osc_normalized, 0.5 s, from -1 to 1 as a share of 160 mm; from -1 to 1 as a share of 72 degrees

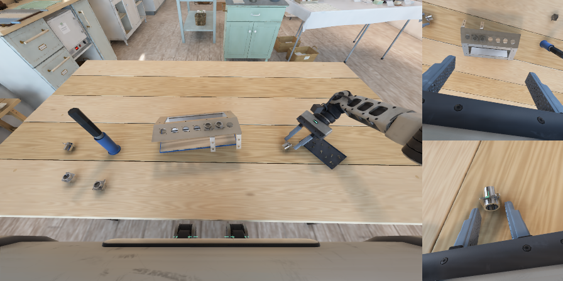R 438 -327 23, -33 63 -71, 88 47 0, 38. L 400 52 528, 0 0 -100, 0 100 0, 110. Base. Head 0 55. Camera 112 0 502, 57 0 -82, 0 -100 0

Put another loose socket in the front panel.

[-0.009, 0.022, -0.021, 0.001, 0.002, 0.000, 0.30, 0.000, 0.000, 0.000, 0.000, 0.000, 0.000, -1.00, 0.000, 0.000, 0.000, 0.000, 0.000]
